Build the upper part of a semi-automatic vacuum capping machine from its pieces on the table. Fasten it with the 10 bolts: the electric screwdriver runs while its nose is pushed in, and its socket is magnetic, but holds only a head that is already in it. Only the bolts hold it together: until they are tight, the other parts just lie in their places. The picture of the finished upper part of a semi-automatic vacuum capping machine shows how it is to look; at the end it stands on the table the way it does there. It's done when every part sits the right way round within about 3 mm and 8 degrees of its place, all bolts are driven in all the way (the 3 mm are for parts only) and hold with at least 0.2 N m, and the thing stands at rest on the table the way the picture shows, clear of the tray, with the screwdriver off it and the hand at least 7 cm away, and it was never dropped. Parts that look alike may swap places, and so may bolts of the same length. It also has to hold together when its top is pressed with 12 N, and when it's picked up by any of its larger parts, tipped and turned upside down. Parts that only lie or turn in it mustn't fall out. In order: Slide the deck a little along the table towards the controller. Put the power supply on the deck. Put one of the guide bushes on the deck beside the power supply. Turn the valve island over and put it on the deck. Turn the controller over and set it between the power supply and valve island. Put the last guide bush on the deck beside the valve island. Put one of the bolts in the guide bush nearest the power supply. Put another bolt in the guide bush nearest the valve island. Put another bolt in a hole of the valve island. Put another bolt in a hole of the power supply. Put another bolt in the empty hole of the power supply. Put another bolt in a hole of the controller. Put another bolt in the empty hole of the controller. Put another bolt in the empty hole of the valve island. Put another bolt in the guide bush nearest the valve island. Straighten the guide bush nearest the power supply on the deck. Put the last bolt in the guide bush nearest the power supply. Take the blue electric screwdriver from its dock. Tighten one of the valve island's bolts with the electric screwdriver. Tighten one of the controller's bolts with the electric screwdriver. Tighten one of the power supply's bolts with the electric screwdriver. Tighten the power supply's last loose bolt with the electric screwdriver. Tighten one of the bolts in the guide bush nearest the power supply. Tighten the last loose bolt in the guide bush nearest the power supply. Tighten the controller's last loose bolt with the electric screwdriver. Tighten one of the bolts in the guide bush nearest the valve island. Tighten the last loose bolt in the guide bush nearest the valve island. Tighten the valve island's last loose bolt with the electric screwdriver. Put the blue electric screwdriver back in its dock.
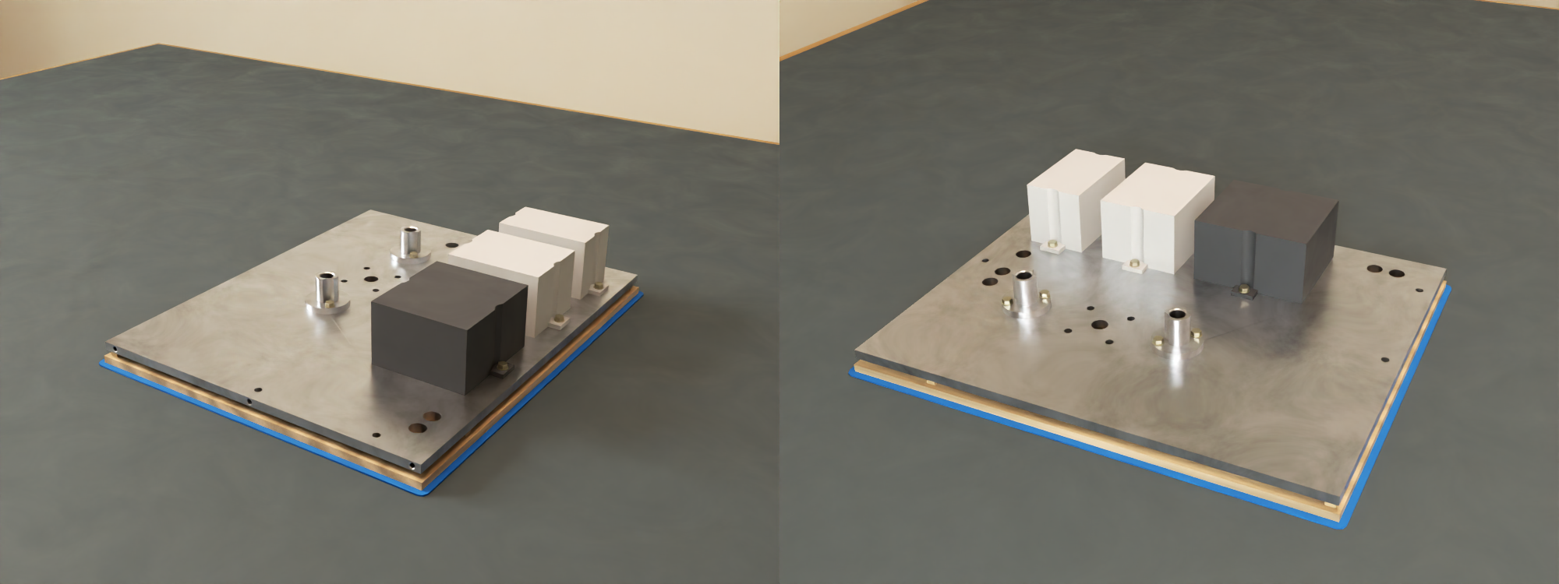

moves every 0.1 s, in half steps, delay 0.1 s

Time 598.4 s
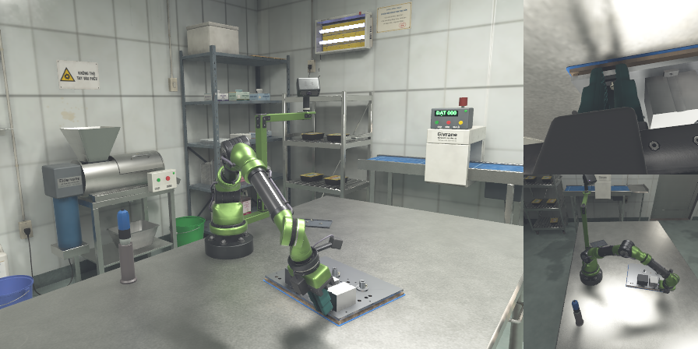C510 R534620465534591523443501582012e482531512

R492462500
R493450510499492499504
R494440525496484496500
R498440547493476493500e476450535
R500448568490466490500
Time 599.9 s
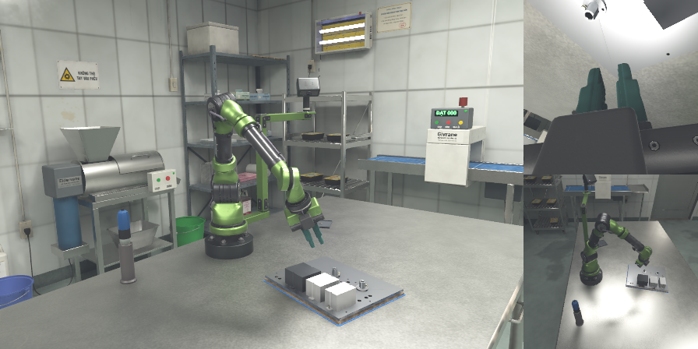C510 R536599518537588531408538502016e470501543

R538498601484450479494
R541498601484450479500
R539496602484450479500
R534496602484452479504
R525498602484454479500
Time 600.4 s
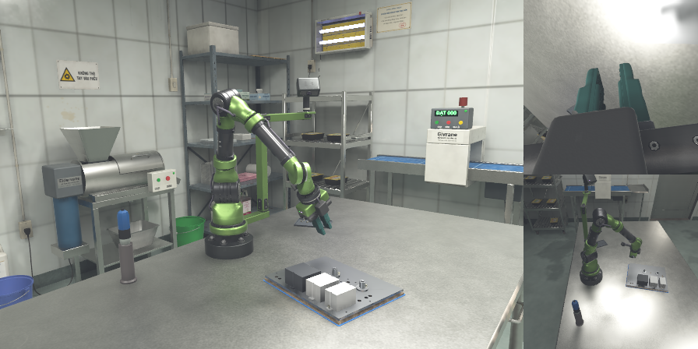C510 R547598548538585536430551451014e472498551

R517500605486456477500
R510500606487458479500
R505500607487458479500
R503500607487458479500
R500500607487458479500
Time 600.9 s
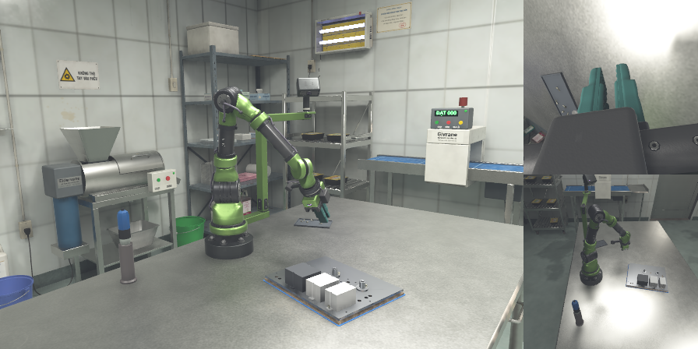C510 R551598577539583539466553422013e474496559

R498502606486458477500
R497502607485458476500
R494504607485456476500
R490504606483454474500
R486504607485454473500
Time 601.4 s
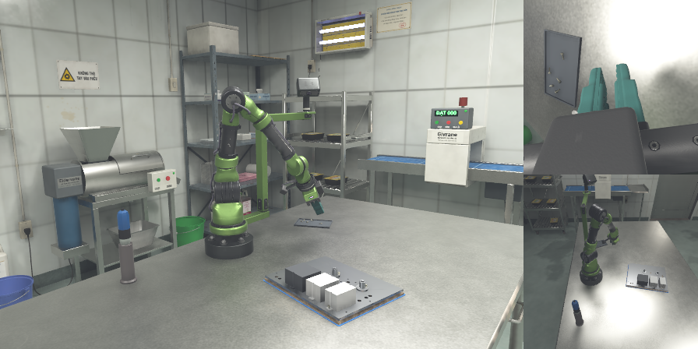C510 R551599605540581543510542410013e477496560

R486504607485454473500
R486506605485454473500
R487506600485456473500
R487512595485458473500
R491524588486462475500e569518538
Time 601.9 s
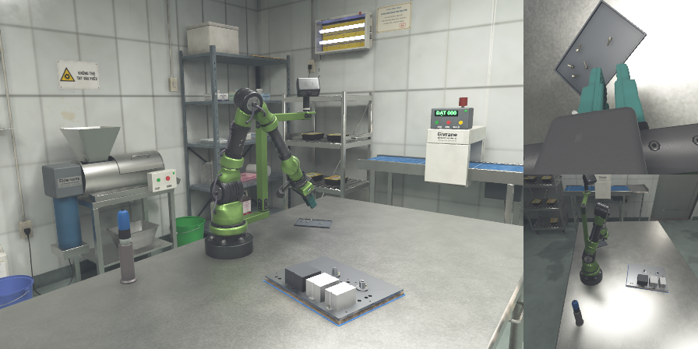C510 R547600631541579547551523417013e489497565

R493538581487466479500
R496554564489474483500
R497560548492480486500
R500554528494488491500
R501542516499494496500
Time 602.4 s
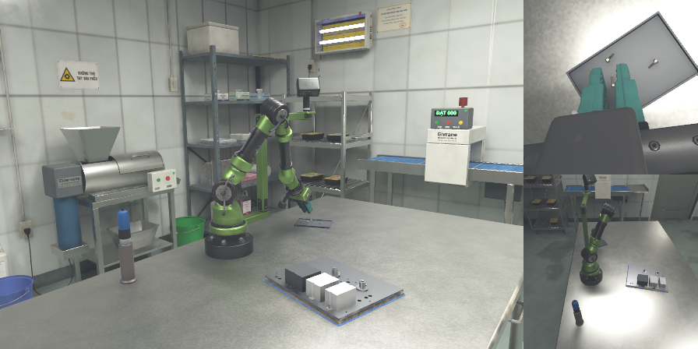C510 R546613651541576549576501435013e510506575

R501524507
R501510501
hold
hold
hold
hold
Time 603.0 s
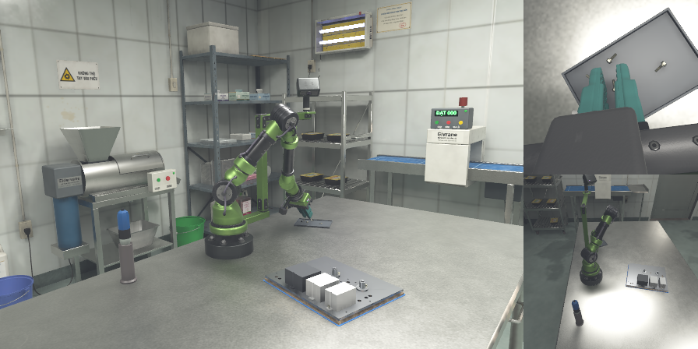C510 R546617652542576550577500436013e518511576

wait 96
R500502500501498499500
R499506499506498494500
R499510499513496490500
R499512499520494486500
R497512500521494484500
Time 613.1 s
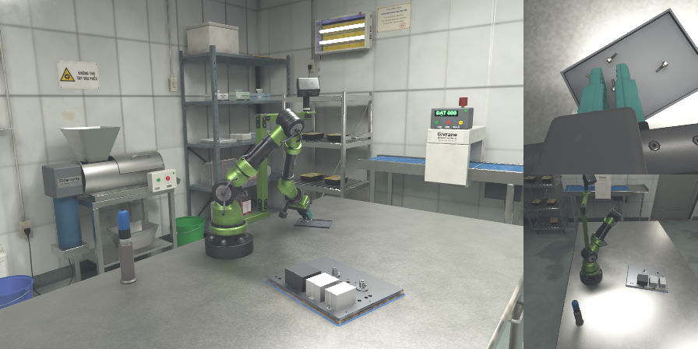C510 R546619652544571555578500438013e522515572

R497512500518494487500
R500510500511496492500
R500508500
R500506500
hold
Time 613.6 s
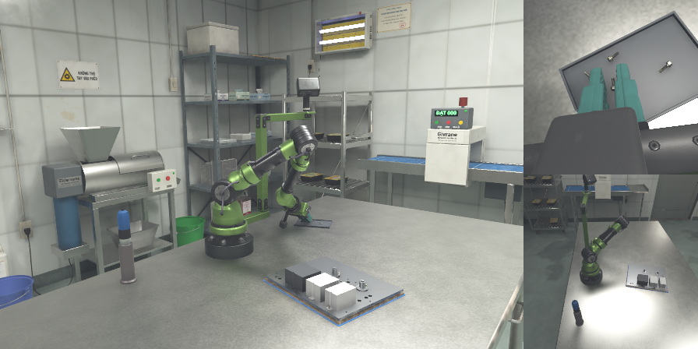C510 R545621652548560564580500440013e532529564

hold
R500500500500500500487
hold
hold
hold
hold
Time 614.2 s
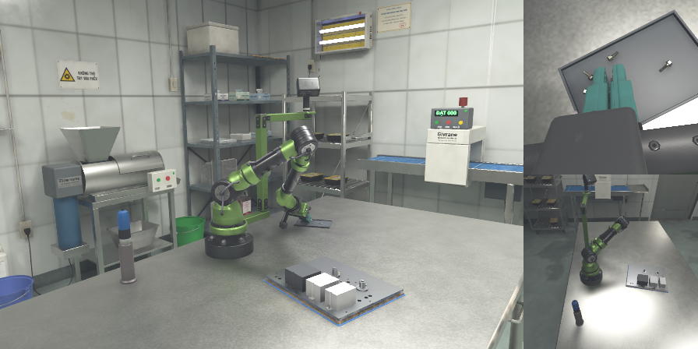C510 R545622652548560564580500440006e532529564

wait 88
R500498500
R501494499
R500484494
R501474487497500503500e472466483
R504464467496502507500
R504462445491502511500
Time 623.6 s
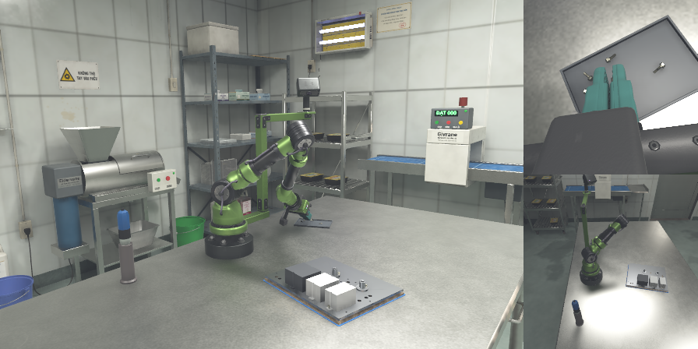C510 R546617649547562563580501440006e529525562

R507470419487502516500
R510482402484502518500
R512492393483502523500
R510496388483504523500
R512498384482504521500
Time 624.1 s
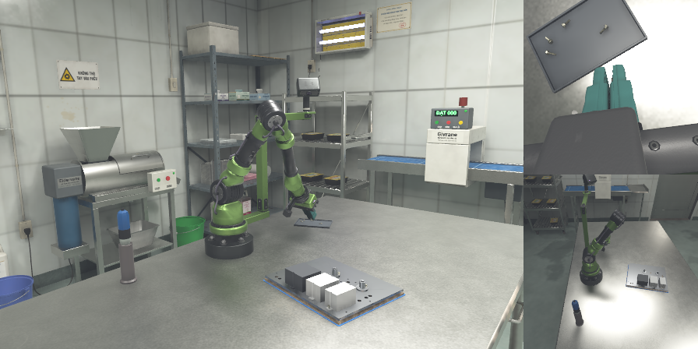C510 R548612625537576554578506438006e506509551

R514498384480504523500
R516498383480504523500
R514500384482504521500
R514500384480506520500
R514500384480506520500
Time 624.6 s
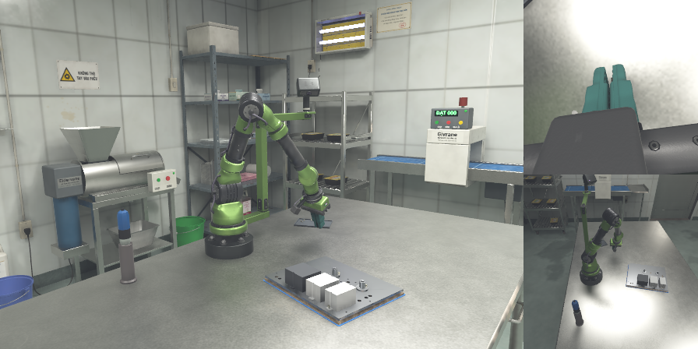C510 R550611595522590539574511434006e491502550

R510500383480504520500
R505502383479504521500
R497502381477504520500
R493500380477506520500
R490502380479506521500
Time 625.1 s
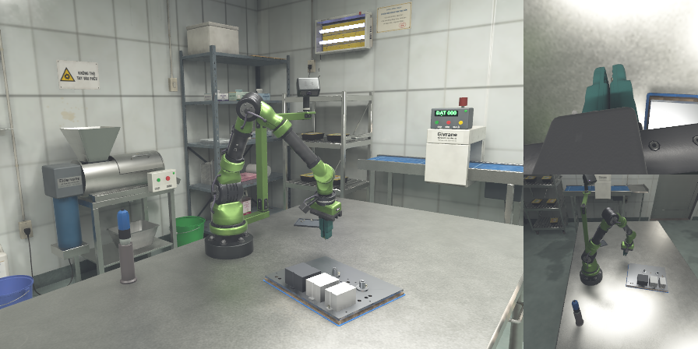C510 R551611563506598521569511428006e491502551

R492504381479504521500
R493502380477504520500
R496500380476506518500
R500500384479506518500
R503500384479504518500
